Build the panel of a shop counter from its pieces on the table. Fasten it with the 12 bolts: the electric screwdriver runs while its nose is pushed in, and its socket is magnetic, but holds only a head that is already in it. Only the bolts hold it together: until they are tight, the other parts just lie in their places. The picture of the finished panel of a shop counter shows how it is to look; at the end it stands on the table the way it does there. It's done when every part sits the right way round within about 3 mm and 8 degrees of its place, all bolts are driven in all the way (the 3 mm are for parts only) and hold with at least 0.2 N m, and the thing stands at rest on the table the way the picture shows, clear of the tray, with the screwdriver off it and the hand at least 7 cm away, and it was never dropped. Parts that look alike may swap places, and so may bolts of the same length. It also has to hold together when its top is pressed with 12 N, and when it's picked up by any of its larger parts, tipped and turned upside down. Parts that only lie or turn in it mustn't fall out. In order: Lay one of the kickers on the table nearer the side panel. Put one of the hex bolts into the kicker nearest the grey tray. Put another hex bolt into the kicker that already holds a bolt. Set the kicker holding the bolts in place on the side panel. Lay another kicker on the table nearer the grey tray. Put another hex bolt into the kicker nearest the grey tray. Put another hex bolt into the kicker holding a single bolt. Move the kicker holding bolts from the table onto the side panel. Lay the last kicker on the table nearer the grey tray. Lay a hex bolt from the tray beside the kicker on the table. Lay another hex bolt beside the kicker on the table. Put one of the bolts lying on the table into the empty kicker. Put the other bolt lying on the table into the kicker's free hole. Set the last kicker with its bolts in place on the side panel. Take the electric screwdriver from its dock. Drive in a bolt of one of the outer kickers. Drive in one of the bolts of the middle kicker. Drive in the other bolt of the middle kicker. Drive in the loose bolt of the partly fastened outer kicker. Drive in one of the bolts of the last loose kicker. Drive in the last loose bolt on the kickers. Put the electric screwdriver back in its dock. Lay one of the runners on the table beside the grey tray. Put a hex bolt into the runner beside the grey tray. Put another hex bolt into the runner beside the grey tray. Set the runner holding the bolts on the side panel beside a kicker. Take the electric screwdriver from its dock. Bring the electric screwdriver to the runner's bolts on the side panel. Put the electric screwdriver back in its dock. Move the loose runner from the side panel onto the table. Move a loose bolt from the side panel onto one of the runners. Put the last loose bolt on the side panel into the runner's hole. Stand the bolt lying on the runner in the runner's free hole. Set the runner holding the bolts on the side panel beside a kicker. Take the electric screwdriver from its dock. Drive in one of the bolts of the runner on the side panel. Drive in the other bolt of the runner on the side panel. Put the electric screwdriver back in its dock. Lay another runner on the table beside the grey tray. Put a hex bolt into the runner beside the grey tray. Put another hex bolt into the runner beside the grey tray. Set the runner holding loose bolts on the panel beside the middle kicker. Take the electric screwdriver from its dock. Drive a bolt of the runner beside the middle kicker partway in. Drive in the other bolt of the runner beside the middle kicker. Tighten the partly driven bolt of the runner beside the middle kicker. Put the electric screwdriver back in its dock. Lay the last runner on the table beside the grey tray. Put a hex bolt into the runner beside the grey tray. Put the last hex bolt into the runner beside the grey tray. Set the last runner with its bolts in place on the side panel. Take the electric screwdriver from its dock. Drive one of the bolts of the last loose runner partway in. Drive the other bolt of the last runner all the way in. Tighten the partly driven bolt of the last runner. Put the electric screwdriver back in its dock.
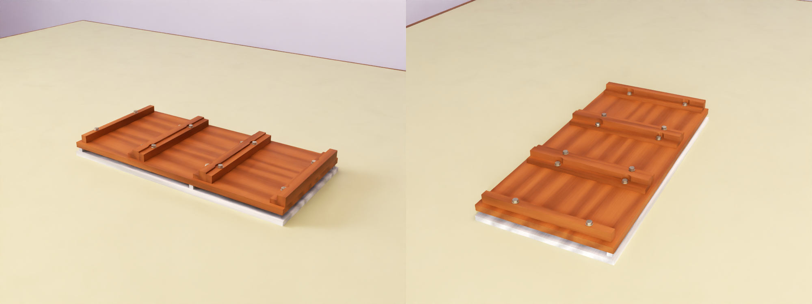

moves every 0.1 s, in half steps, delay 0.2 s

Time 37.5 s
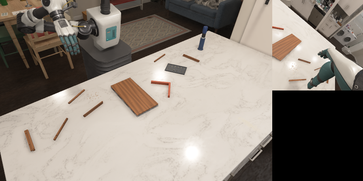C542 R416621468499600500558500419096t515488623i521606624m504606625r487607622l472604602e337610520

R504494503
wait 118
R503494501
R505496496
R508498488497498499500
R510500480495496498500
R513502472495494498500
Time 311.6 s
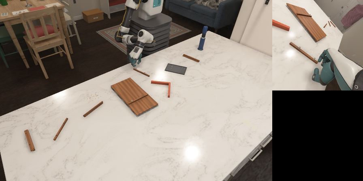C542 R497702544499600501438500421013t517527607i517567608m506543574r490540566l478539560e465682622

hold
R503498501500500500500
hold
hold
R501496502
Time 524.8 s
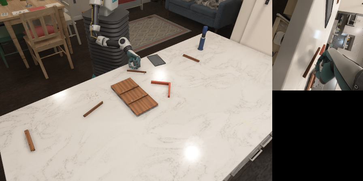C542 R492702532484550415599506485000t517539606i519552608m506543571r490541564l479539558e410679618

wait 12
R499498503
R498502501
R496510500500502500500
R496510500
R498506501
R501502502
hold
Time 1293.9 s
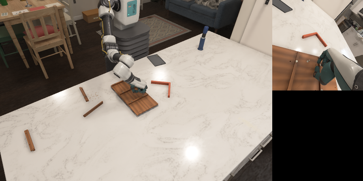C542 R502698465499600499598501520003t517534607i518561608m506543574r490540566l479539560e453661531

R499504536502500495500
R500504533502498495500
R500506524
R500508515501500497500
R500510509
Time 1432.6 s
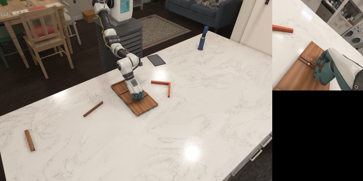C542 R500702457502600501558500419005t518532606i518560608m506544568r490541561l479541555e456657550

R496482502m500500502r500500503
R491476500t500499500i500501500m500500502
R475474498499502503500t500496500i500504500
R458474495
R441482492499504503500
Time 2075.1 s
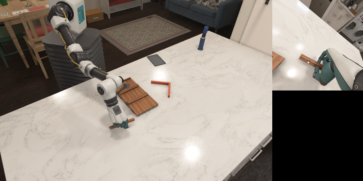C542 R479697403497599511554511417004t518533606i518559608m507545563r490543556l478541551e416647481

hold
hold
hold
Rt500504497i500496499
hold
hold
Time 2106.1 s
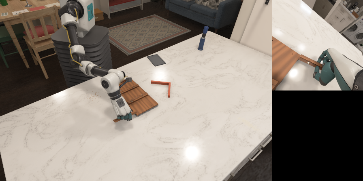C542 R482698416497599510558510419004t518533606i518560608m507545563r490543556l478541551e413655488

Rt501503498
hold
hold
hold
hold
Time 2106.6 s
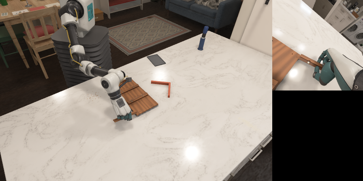C542 R482698416497599510558510419004t518533606i518560608m507545563r490543556l478541551e413655488

hold
hold
hold
hold
hold
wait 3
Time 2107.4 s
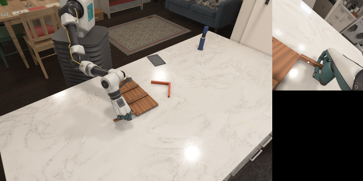C542 R482698416497599510558510419004t518533606i518560608m507545563r490543556l478541551e413655488

Rt500503497
hold
hold
hold
hold
hold
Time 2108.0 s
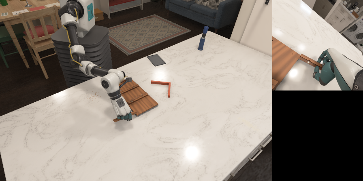C542 R482698416497599510558510419004t518533606i518560608m507545563r490543556l478541551e413655488

hold
hold
hold
hold
hold
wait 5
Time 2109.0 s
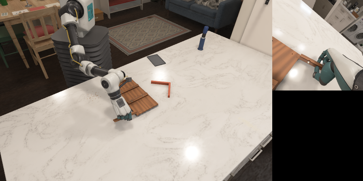C542 R482698416497599510558510419004t518533606i518560608m507545563r490543556l478541551e413655488

hold
hold
hold
hold
hold
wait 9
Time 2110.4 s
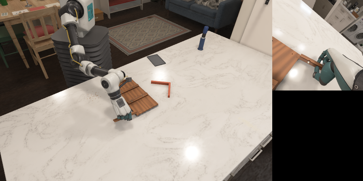C542 R482698416497599510558510419004t518533606i518560608m507545563r490543556l478541551e413655488

hold
hold
hold
hold
hold
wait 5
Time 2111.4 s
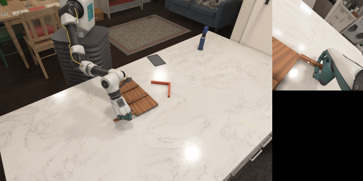C542 R482698416497599510558510419004t518533606i518560608m507545563r490543556l478541551e413655488

Rt499503497
hold
hold
Rt500503498
hold
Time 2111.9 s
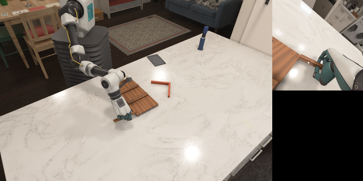C542 R482698416497599510558510419004t518533606i518560608m507545563r490543556l478541551e413655488

hold
hold
hold
hold
hold
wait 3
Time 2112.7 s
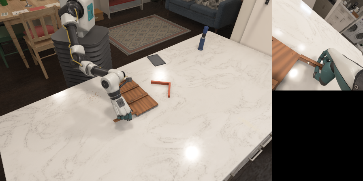C542 R482698416497599510558510419004t518533606i518560608m507545563r490543556l478541551e413655488

hold
hold
hold
hold
hold
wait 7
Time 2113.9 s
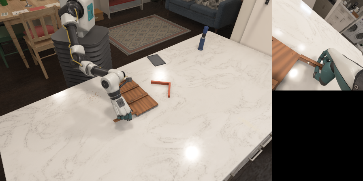C542 R482698416497599510558510419004t518533606i518560608m507545563r490543556l478541551e413655488

hold
hold
hold
hold
hold
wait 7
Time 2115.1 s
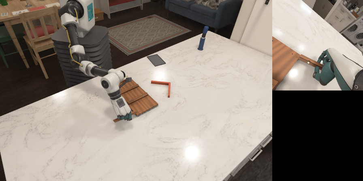C542 R482698416497599510558510419004t518533606i518560608m507545563r490543556l478541551e413655488

hold
hold
hold
hold
hold
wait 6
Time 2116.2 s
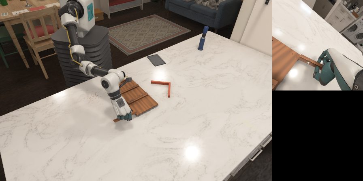C542 R482698416497599510558510419004t518533606i518560608m507545563r490543556l478541551e413655488

hold
hold
hold
hold
hold
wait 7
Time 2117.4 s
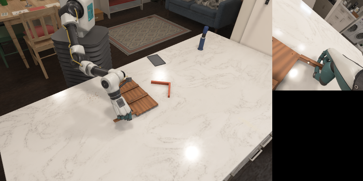C542 R482698416497599510558510419004t518533606i518560608m507545563r490543556l478541551e413655488

hold
hold
hold
hold
hold
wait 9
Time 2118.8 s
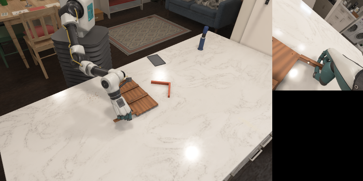C542 R482698416497599510558510419004t518533606i518560608m507545563r490543556l478541551e413655488

hold
hold
hold
hold
Rt501503497
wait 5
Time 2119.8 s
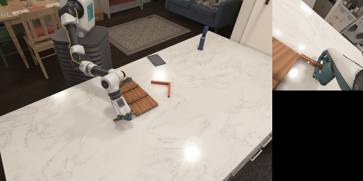C542 R482698416497599510558510419004t518533606i518560608m507545563r490543556l478541551e413655488

hold
hold
hold
hold
hold
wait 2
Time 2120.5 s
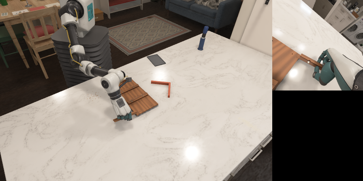C542 R482698416497599510558510419004t518533606i518560608m507545563r490543556l478541551e413655488

hold
hold
hold
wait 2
Rt499503498
hold
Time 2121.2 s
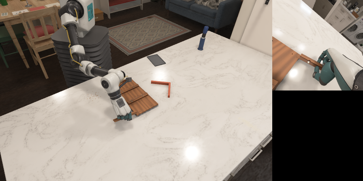C542 R482698416497599510558510419004t518533606i518560608m507545563r490543556l478541551e413655488

hold
hold
hold
hold
hold
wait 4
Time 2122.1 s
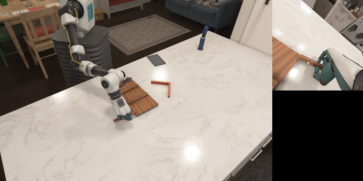C542 R482698416497599510558510419004t518533606i518560608m507545563r490543556l478541551e413655488

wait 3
R506496508502500499500
R516496515504500498500
R532496527505502497500t501503497
R544498537506502495500
R555498543508502494500
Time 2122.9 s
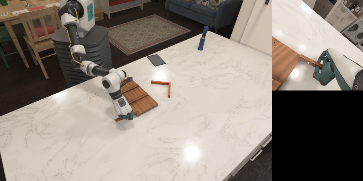C542 R487698419498599513557512419004t518533606i518560608m507545563r490543556l478541551e416655490

R558496544508502494500
R562496544508504494500
R560498543508504494500
R561498546510502493500
R560500549510502493500
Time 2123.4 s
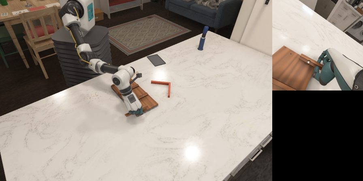C542 R502699429504598521556515418004t518533606i518560608m507545563r490543556l478541551e427655495

R552502544508502494500
R540502534505502496500
R523504520
R510506511501502497500t499503498
R502508504
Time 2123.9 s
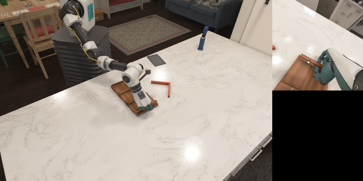C542 R512700437507596526556518419004t518533606i518560608m507545563r490543556l478541551e436653500

R499506503
R500502500
hold
hold
R497498504
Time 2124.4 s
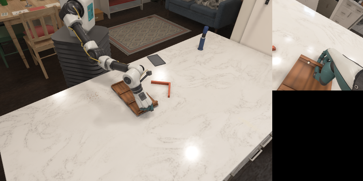C542 R513702437508596526555518418004t518533606i518560608m507545563r490543556l478541551e436653501

R495498503
hold
R496496500
R498496501
R499498503
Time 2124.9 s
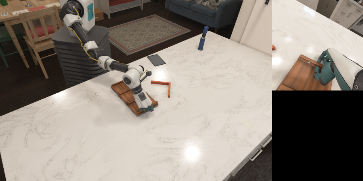C542 R512703437508596526555518418004t518533606i518560608m507545563r490543556l478541551e436653501

hold
R500500504
R499502503t501503497
R497502504
R497500504
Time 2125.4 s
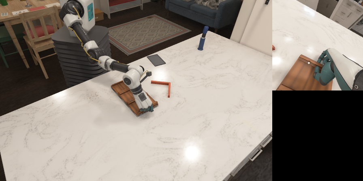C542 R513704437508596526555518418004t518533606i518560608m507545563r490543556l478541551e437653501

R497498504
hold
Rt500503498
hold
hold
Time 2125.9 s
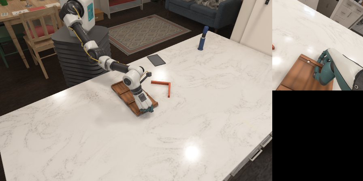C542 R513704437508596526555517418004t518533606i518560608m507545563r490543556l478541551e437653501

hold
hold
hold
hold
hold
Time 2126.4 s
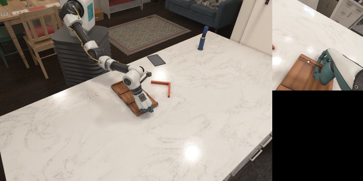C542 R513704437508596526555517418004t518533606i518560607m507545563r490543556l478541551e437653501

hold
hold
hold
hold
hold
